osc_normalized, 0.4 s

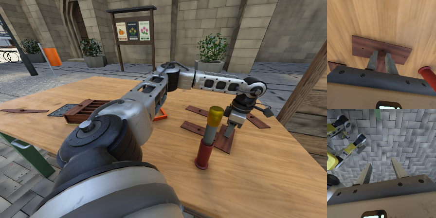R 332 -298 1031, 0 0 -100, 87 -50 0, 56. L 493 281 794, -4 6 -100, -88 -48 1, 23. Base. Head 64 31. Camera 79 81 1129, 38 77 -51, 90 -44 0

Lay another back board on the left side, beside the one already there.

[0.000, 0.000, 0.000, 0.000, 0.000, 0.000, -0.02, -0.006, 0.007, -0.070, 0.000, 0.000, 0.000, 0.58, 0.000, 0.000, 0.000, 0.000, 0.000]
